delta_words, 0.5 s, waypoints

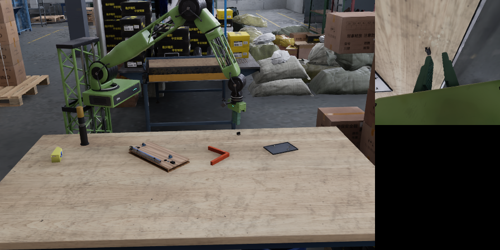R 249 791 2003, -1 100 0, -48 0 88, 22. Base. Camera 845, -1 37 93, 100 3 0

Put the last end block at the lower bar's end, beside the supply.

R down 1 B500501503
